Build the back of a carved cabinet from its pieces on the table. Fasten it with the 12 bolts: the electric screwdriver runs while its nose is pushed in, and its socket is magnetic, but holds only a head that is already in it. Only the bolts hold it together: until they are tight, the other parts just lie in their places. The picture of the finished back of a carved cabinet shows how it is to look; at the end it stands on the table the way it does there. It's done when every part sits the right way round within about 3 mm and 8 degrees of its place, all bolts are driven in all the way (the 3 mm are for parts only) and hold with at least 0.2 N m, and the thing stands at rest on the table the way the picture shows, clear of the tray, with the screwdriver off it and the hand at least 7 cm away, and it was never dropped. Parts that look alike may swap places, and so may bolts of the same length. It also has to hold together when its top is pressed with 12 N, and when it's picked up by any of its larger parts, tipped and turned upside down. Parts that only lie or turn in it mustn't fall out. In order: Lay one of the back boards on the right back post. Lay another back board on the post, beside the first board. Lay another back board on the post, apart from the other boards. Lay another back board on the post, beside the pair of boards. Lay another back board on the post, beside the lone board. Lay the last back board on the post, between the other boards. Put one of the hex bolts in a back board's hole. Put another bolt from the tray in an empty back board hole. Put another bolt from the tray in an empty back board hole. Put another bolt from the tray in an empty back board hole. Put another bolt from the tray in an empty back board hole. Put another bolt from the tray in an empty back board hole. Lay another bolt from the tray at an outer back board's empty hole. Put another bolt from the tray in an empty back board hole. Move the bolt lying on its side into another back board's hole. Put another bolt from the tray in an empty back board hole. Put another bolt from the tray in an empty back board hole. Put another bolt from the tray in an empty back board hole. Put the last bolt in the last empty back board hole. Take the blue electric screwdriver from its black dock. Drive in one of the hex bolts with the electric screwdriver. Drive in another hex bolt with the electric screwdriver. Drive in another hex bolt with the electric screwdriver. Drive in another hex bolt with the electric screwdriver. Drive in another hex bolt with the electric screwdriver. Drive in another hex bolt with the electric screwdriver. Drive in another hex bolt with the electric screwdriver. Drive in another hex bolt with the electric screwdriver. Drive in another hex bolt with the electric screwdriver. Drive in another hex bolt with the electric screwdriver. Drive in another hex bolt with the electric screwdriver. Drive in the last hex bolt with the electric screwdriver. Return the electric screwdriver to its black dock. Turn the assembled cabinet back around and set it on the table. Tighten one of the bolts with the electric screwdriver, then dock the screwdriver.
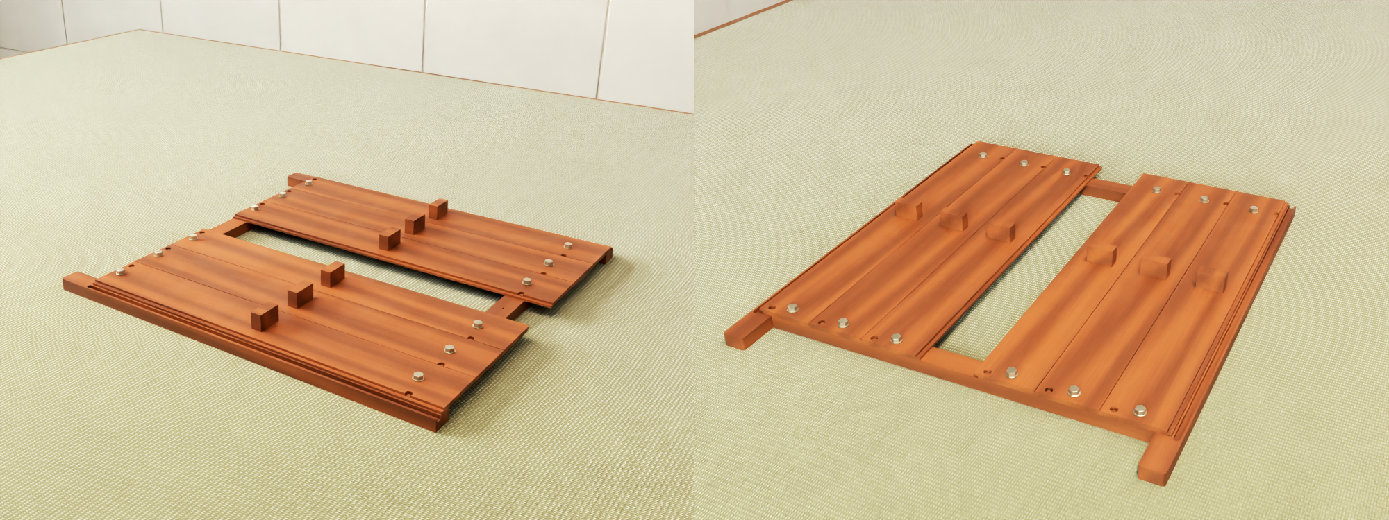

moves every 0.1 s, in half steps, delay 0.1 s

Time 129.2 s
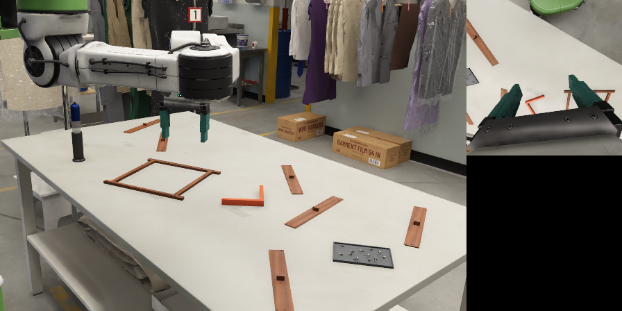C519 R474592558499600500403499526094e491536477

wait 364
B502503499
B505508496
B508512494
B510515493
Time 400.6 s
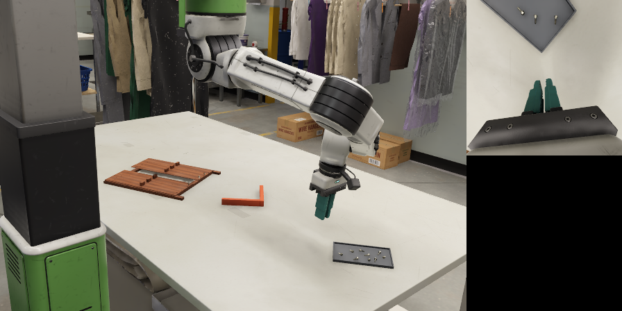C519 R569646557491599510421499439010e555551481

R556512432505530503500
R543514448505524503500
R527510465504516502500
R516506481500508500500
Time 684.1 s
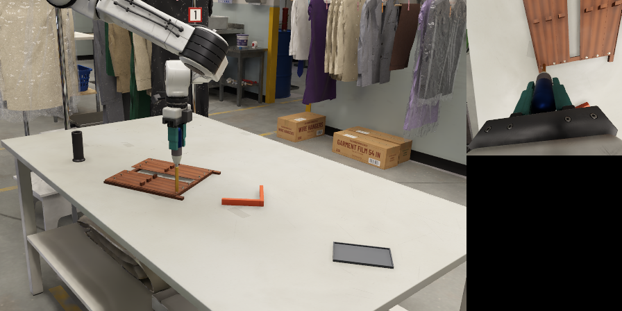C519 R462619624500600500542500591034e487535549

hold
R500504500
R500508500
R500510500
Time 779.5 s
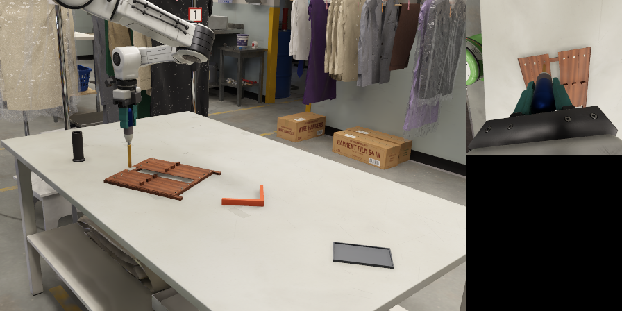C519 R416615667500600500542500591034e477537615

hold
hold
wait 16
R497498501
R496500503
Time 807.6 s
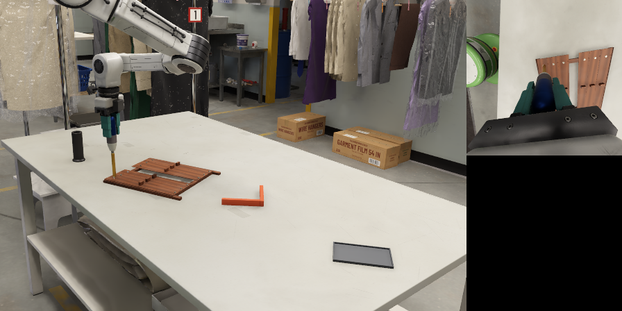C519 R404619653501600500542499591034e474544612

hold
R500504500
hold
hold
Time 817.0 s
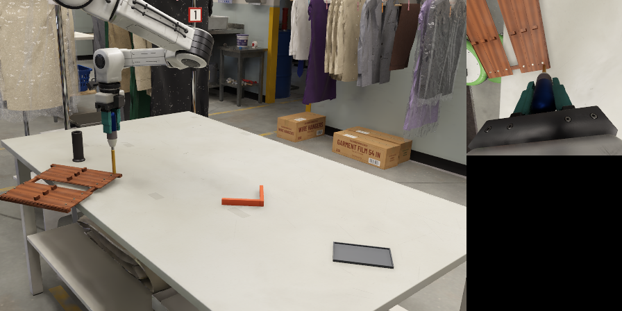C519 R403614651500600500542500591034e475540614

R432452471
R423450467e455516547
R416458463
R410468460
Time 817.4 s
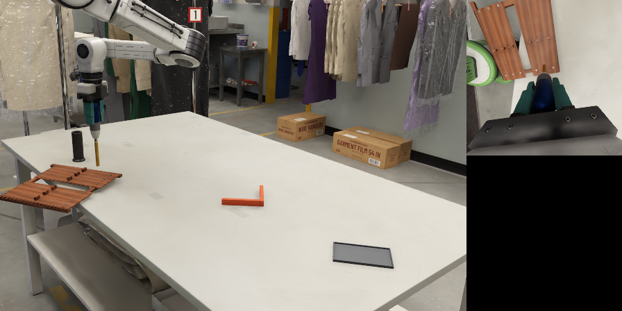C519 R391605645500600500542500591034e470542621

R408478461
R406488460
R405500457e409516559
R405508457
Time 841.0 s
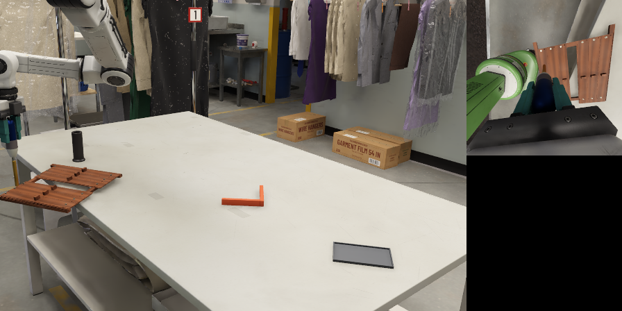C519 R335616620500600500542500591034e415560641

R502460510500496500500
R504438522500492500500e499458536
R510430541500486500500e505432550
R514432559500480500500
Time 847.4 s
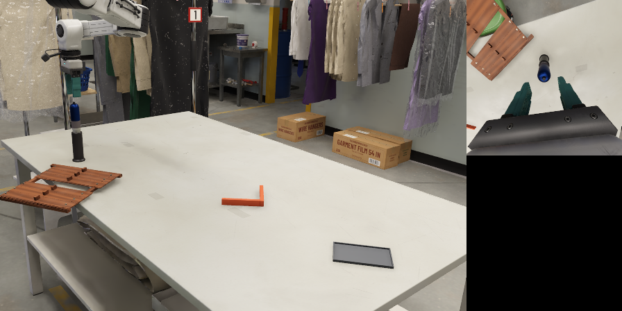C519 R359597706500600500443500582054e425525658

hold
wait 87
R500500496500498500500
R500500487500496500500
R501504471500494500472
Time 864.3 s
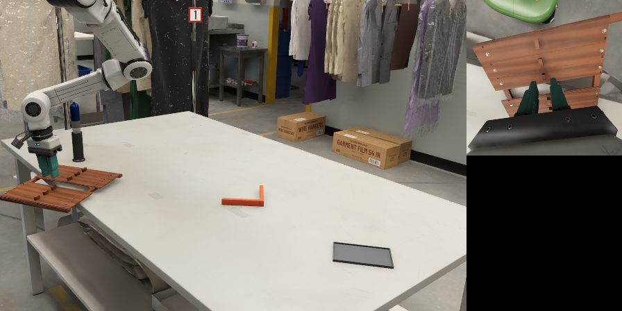C519 R360648627509599507409505541026e428555642

R501528503499500502506
R501526503
R503522504
R502516501
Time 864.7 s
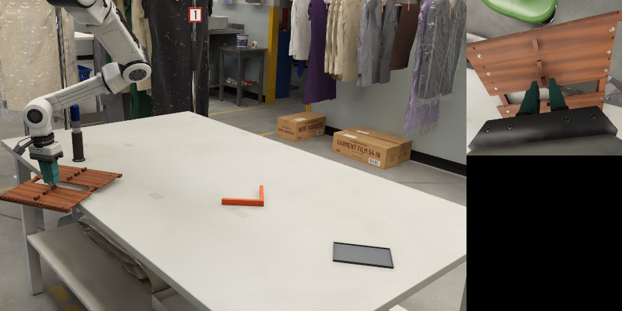C519 R360653627508599506409505541022e428556641

R501510503
R502506501
R502506501
R502506501
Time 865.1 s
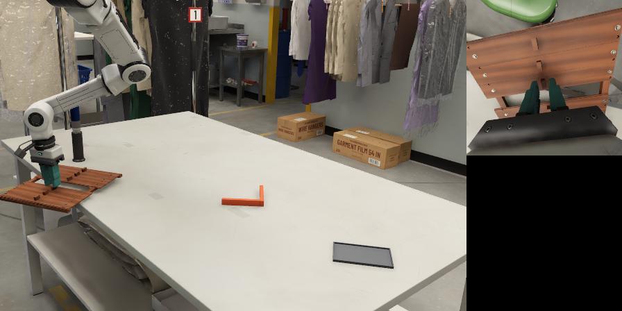C519 R360655628508599506409504540022e427557640

R502506501
R503506499
R500504500e504508493
R500504500
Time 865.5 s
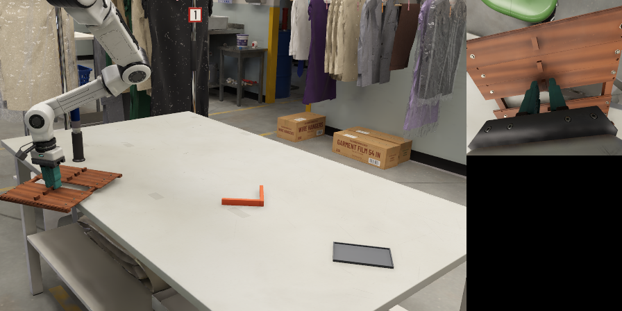C519 R361657628508599506409505540022e427557640

R500504500
R500504500
hold
hold
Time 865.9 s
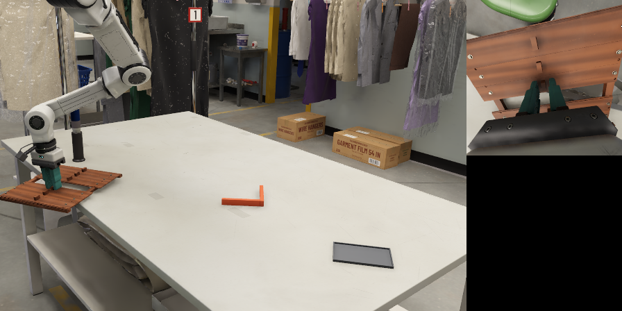C519 R361658628508599506409505541022e428558639

R500500500500500500478
hold
hold
hold
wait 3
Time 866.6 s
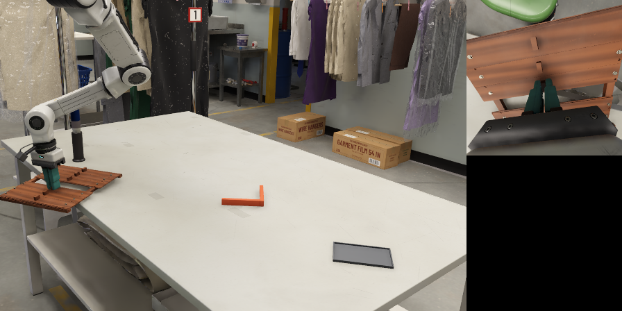C519 R361658628508599506409505541007e428559639

hold
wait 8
R500498500499500502500
R499496497498500504500
R499494497497500505500
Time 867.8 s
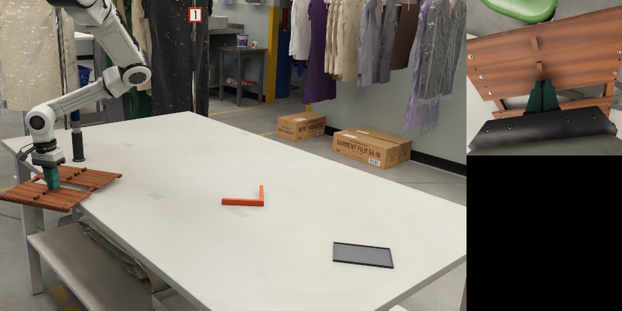C519 R361658628507600506409504541006e428558639

R501492498495500506500
R503492499495500506500
R503494499495500506500
R504494500497500505500
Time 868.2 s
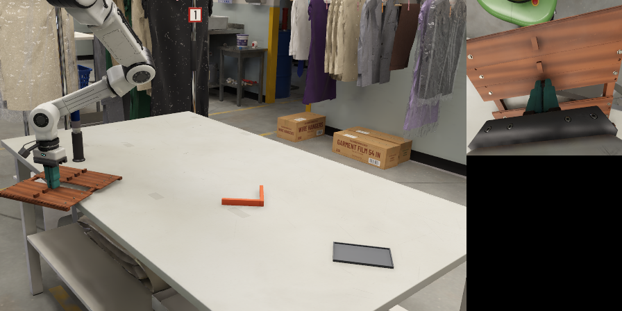C519 R361656627502600502408501540006e431557639

R506494501498500504500
R509494500
R512494502
R515492501
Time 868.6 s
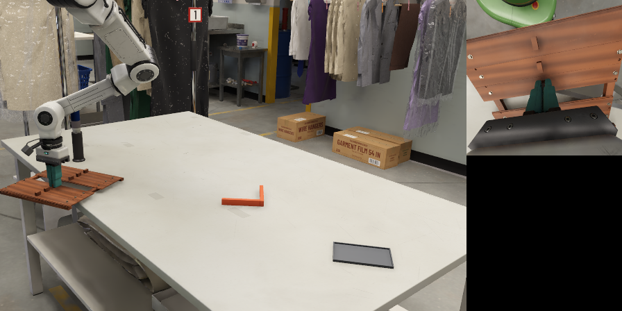C519 R363655628500600500408500540006e434556639

R515492501
R512494502
R512496502
R511496501
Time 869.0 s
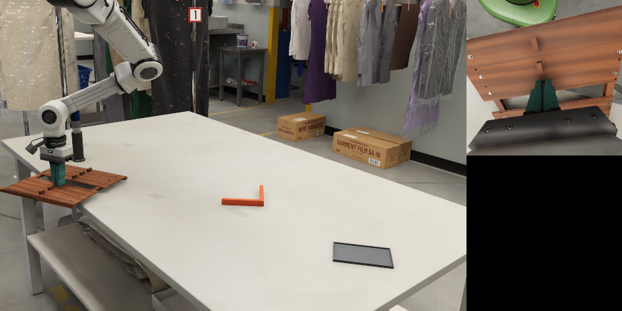C519 R366654628500600500409500540006e437554639

R506496501
R504498500
R503498499500500500500
hold
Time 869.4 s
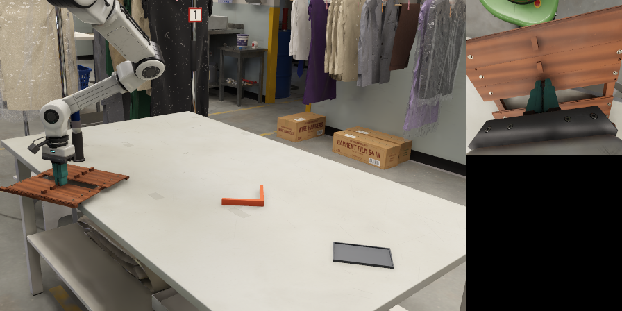C519 R367654628500600500409500540006e438553639

hold
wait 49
R504498500
R511498501
R519498503
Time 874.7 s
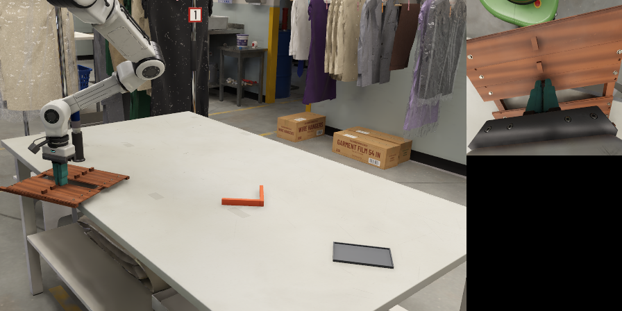C519 R368654628500600500409500540006e439553638

R528498503
R538498504
R547500504
R551498506
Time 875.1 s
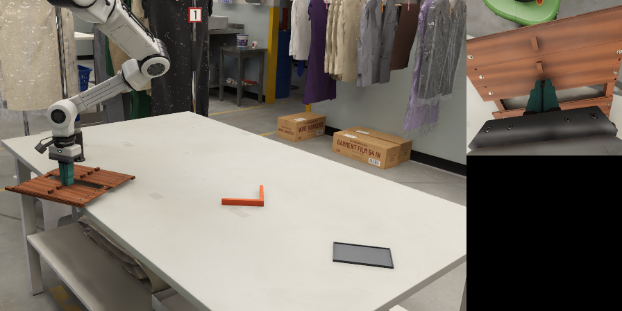C519 R373654629500600500409500540006e443551638

R554498505
R555498506500502500500e544480485
R557498507500504500500
R556496509500508500500
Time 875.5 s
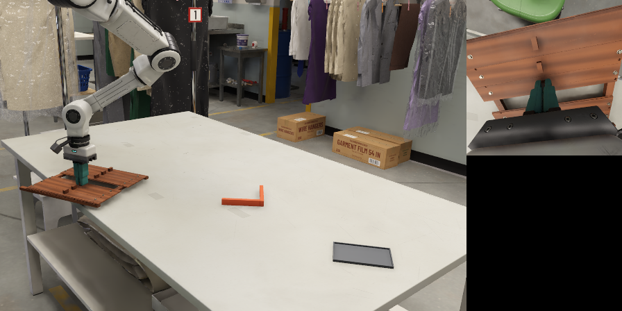C519 R386654630499600500409499541006e454545635

R553498512501514498500
R548500511501520498500
R544500511500522500500
R542498515500528500500
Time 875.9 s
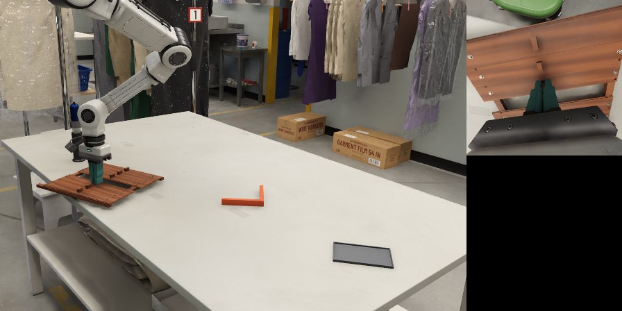C519 R396654632500600500413500550006e460542632

R540498519500534500500
R538498518500534500500
R538500518501534498500
R537500519501534498500
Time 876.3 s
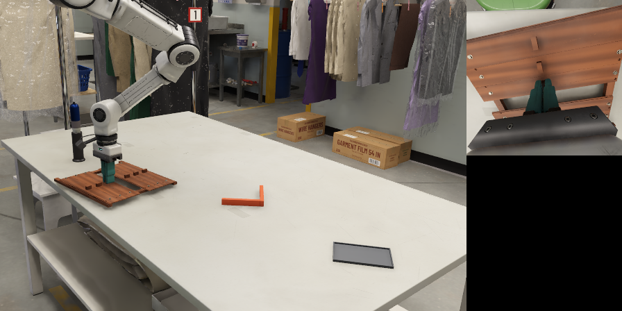C519 R406654636499600499430500571006e468541624

R538498522502534501500
R539498525502536501500
R540498523501536498500e520504465
R541500521501534498500
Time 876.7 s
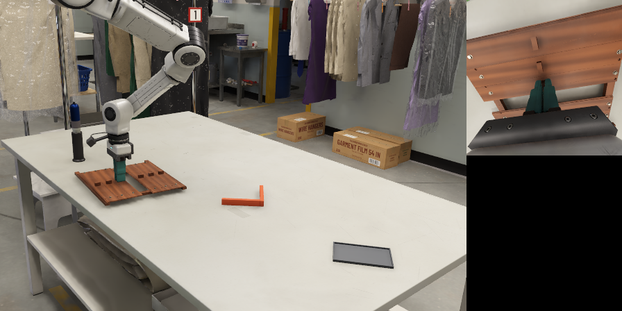C519 R413654641499600500448499586006e472540619

R540498523500534500500
R540498523500534500500
R540498523500534500500
R542498524501536498500
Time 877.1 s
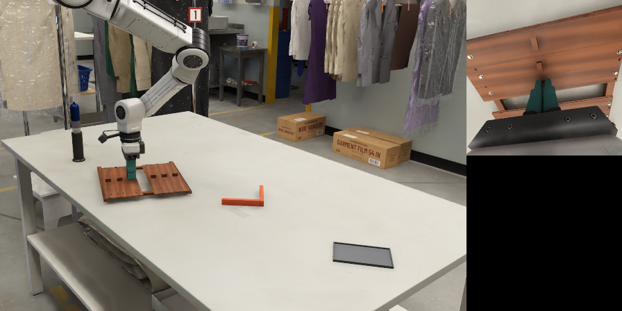C519 R423654646500600500475500597006e476541612

R540498523501534498500
R540498523500534500500
R540498523500536500500
R540498523501536498500
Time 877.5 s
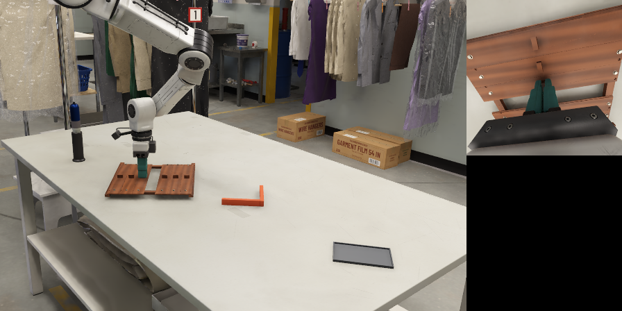C519 R432654651500600500502500600006e478542608

R538496522501534498500
R539496520500534500500
R538498522500534500500
R539500520501534498500
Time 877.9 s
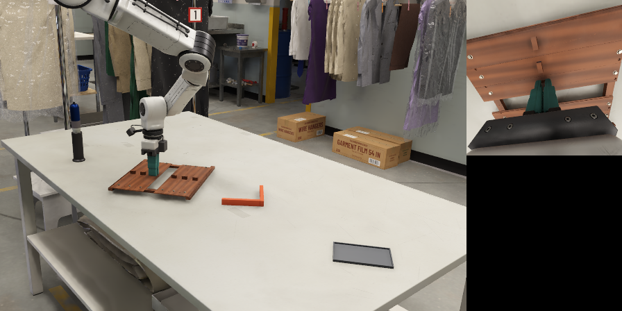C519 R440654656500600500526500597006e479542605

R539500520501534498500
R538498518501534498500
R535496518500534500500
R535496516500536500500
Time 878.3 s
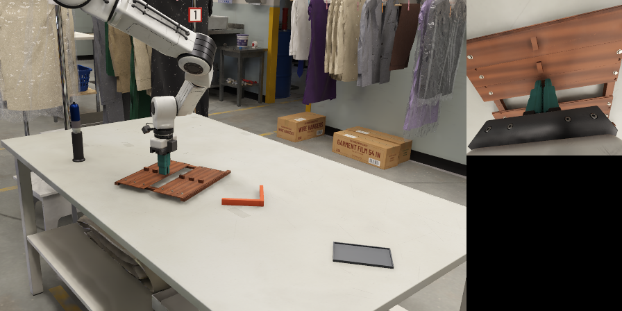C519 R448654660500600500550500587006e479544603

R536498514500536500500e499510488
R536496512501534498500
R536496509501534498500
R534498509500534500500
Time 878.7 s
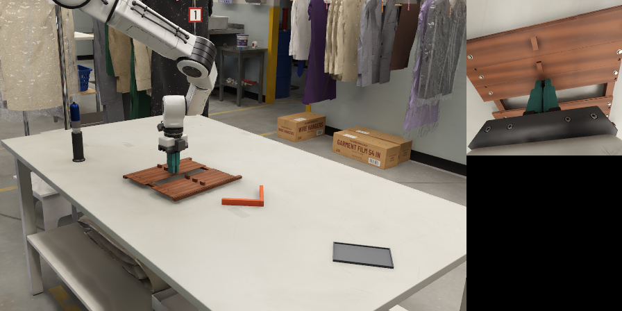C519 R457654663500600500573500568006e479545601

R532500508500534500500
R533498506498534499500
R534496504498536499500
R535496502501536498500
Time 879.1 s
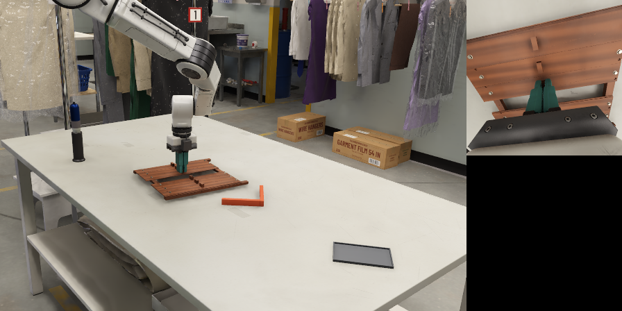C519 R463654665500600500587500549006e479546600

R533498501501534498500
R531500500500534500500
R532500499500534500500
R535498493500532500500
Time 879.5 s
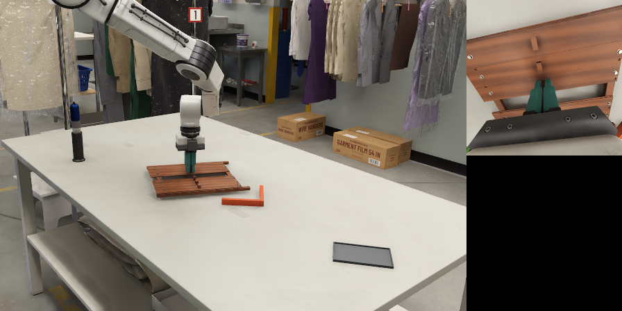C519 R471654665500600500598500521006e479547598

R537496490500528500500
R537496490498524499500
R535498489498518499500
R532498490500512500500
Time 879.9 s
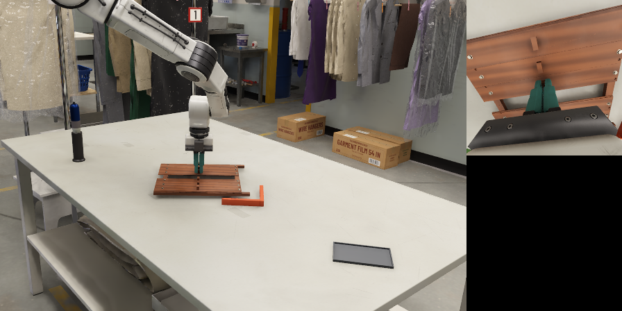C519 R478654663500600500600500502006e479547596

R528500490500508500500
R518500491
R512498495
hold
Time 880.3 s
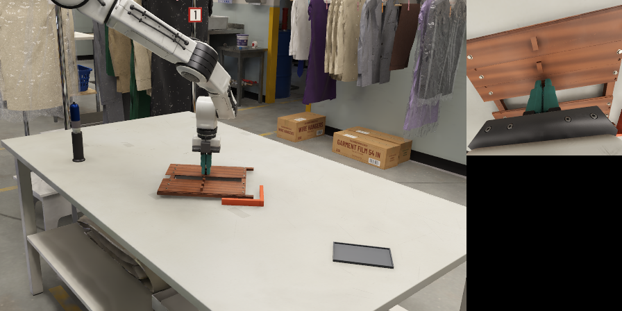C519 R484654661500600500600500496006e480548594

hold
hold
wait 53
R501498498
R502500496
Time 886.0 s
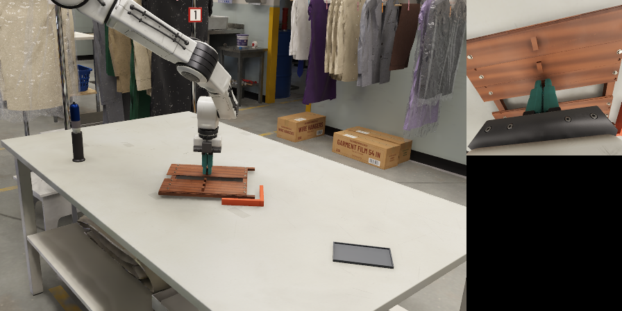C519 R485654661500600500600500496006e480547594

R503500495
R505502491
R506502489
R506504488
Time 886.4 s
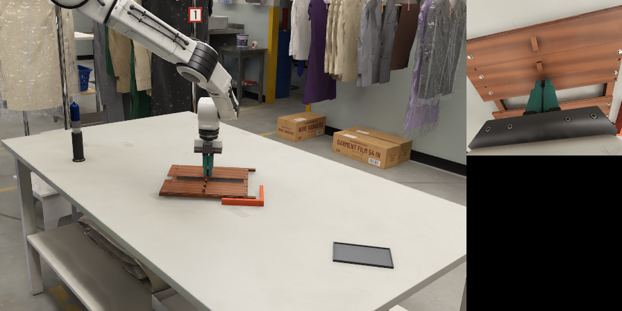C519 R486655660500600500600500496006e480548593

R506504489
R506502489
R505502491
R504502493500502500500
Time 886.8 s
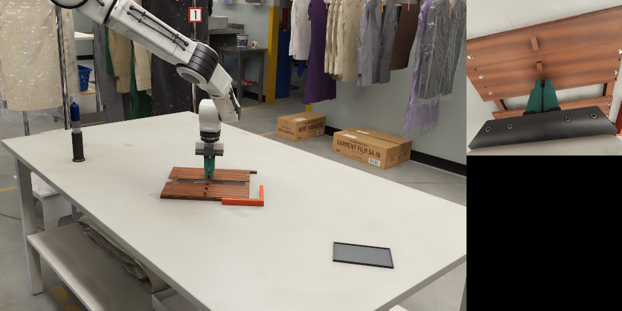C519 R487656657500600500600500496006e480548591

R503502495
R503500495
R503500495
hold
